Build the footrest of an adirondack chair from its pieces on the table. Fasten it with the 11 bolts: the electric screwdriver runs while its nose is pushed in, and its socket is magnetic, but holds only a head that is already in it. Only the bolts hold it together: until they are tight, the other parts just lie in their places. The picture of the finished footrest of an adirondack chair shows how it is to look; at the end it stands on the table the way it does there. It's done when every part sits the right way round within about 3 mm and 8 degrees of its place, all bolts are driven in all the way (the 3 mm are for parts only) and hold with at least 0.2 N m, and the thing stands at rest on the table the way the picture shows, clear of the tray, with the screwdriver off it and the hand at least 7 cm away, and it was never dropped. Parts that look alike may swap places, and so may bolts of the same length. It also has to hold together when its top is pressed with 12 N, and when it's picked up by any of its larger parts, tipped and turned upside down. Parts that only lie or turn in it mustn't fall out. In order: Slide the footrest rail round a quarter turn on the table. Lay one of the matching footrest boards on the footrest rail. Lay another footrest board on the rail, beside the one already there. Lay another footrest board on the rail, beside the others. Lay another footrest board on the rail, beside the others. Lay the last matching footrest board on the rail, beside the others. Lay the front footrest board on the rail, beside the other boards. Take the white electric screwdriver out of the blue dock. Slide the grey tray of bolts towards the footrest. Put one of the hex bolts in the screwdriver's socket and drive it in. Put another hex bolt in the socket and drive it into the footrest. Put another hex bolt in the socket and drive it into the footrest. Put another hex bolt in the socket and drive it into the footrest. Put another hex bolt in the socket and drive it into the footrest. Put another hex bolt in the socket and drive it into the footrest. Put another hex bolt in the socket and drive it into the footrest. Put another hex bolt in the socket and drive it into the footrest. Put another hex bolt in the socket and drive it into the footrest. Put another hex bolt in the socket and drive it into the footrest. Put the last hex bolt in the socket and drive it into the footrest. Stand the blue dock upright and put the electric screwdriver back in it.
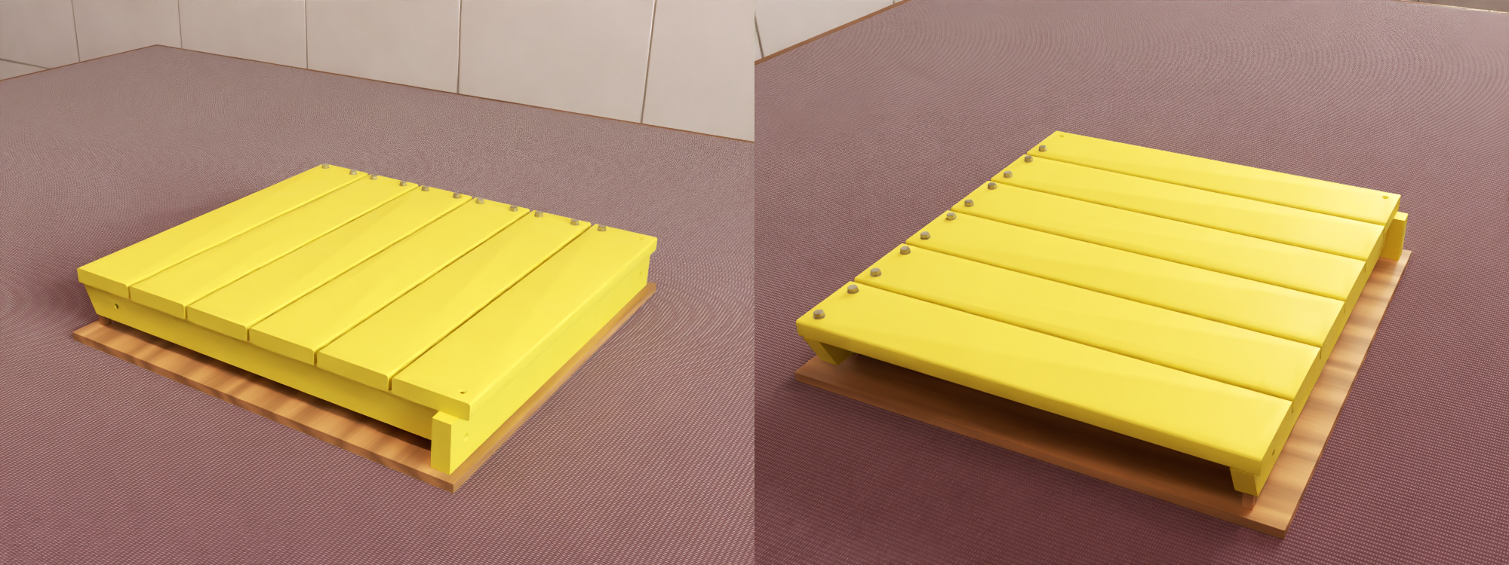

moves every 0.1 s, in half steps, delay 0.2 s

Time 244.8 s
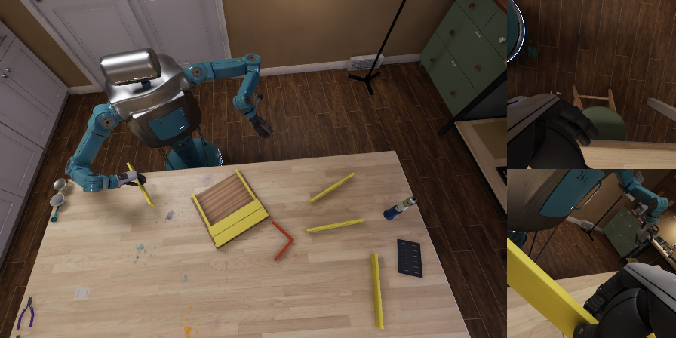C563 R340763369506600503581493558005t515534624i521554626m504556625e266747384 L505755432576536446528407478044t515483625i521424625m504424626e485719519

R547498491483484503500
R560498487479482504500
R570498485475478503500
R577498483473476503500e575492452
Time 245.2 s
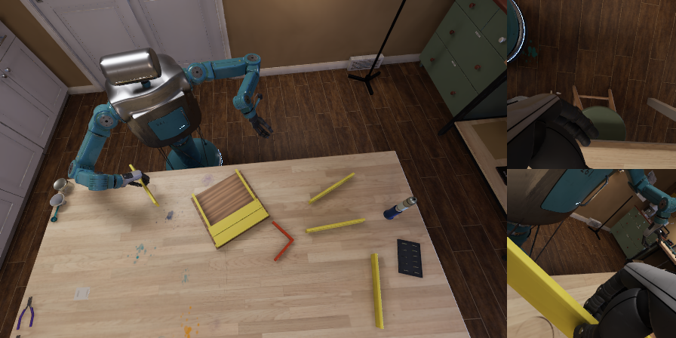C563 R347763367504600495576500565005t515534624i521554626m504556625e275748377 L505755432576536446528407478044t515483625i521424625m504424626e485719519

R581498483473474503500e574482454
R579498481473474505500e574474458
R579498483471474504500
R579498483471474502500
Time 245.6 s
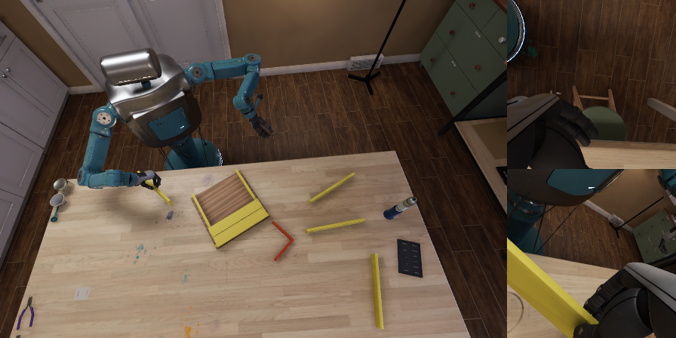C563 R363763363503597477563516576005t515534624i521554626m504556625e292745367 L505755432576536446528407478044t515483625i521424625m504424626e485719519

R580500485473474503500e580484477
R580500487473474503500e570468477
R578500487471474504500
R576502487471474504500
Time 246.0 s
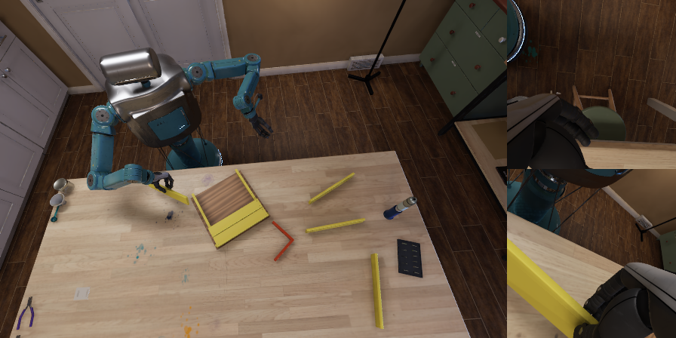C563 R380763358506591459547534582005t515535624i521554626m504556625e309741362 L505755432576536446528407478044t515483625i521424625m504424626e485719519

R578504487473476503500
R579504483473474503500
R577502483473474503500
R577502483471474502500
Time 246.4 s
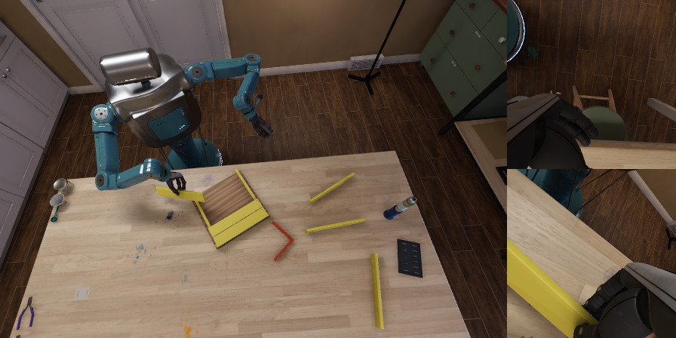C563 R399763354513580441528554579005t515535624i521554626m504556625e324736361 L505755432576536446528407478044t515483625i521424625m504424626e485719519

R577502483471474502500t503518494
R575502484473474505500
R573502484473474505500
R575502482473474503500
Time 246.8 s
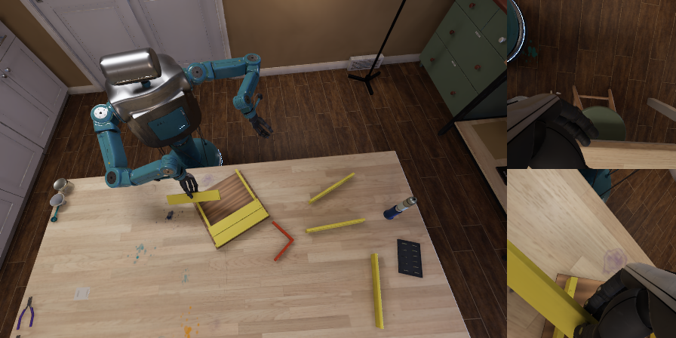C563 R413763350522569431513568572005t515535624i521554626m504556625e338732364 L505755432576536446528407478044t515483625i521424625m504424626e485719519

R575502480473474503500
R577504483473474503500
R576504485471474502500
R575506484473474503500
